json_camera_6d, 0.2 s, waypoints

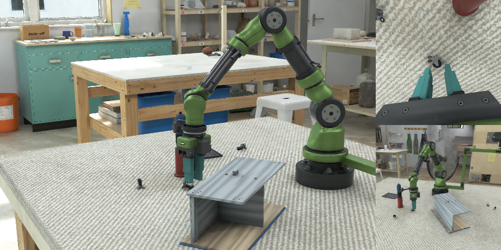R 16 150 1548, -2 98 19, 69 -13 71, 28. Camera 540, -2 -97 -23
{"arm": {"position": [0.016, 0.150, 1.548], "rotation": [-0.722, -0.146, 0.676, 0.692, -0.130, 0.711], "gripper": 0.028}}

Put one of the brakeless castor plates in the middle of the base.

{"arm": {"position": [0.015, 0.156, 1.548], "rotation": [-0.698, -0.152, 0.700, 0.716, -0.124, 0.687], "gripper": 0.028}}
